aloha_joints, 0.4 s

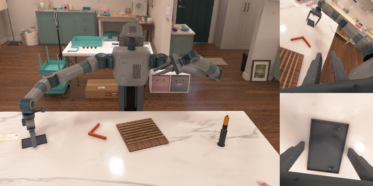R joints 75 56 -70 55 -101 91 -115, 665 -628 777, 0 0 -100, 93 38 0, 118. L joints 76 66 -42 124 -43 64 17, 434 158 1150, -1 -91 -42, -70 -29 65, 24. Torso joints 583. Base. Camera 1974 -41 1775, -89 5 -45, 5 100 3
[1.331, 1.153, -0.740, 2.161, -0.750, 1.110, 0.294, 0.19, 1.308, 0.978, -1.230, 0.955, -1.762, 1.582, -2.010, 0.92, 0.583, 0.000, 0.000, 0.000]

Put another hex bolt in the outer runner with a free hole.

[1.331, 1.153, -0.739, 2.162, -0.749, 1.110, 0.293, 0.19, 1.312, 1.037, -1.182, 1.010, -1.716, 1.561, -1.899, 0.92, 0.583, 0.000, 0.000, 0.000]
